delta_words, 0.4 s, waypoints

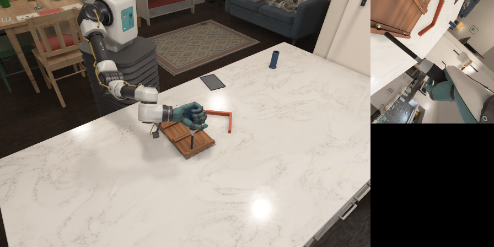R 77 632 693, 83 5 -55, 54 16 83, 0, tips 35 62 104, 20 36 70, 5 35 70, -9 31 65, -23 35 56. Base. Camera 832, -1 67 74, 100 1 0

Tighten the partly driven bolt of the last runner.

R left 10 down 3 near 11 tipaway 3 tipright 2t499502499i501509485m499508487r498511490l502509496 B500500500
